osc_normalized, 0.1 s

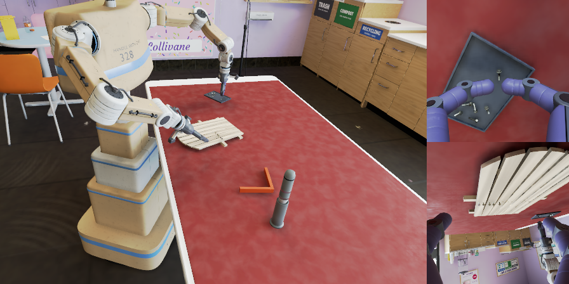R 392 -57 107, 24 72 -65, -87 45 18, 110, tips 0 -64 146, 0 63 147. L 383 522 34, 0 0 -100, 9 -100 0, 7, tips 0 12 130, 0 -12 131. Base. Camera 693 -1058 758, -18 81 -56, 97 25 6

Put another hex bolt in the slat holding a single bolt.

[0.000, 0.000, 0.000, 0.000, 0.000, 0.000, -0.74, 0.000, 0.000, 0.000, 0.000, 0.000, 0.000, 0.000, -0.005, -0.037, 0.000, 0.000, 0.000, 0.89, 0.000, 0.000, 0.000, 0.000, 0.000, 0.000, 0.000, 0.000, 0.000]
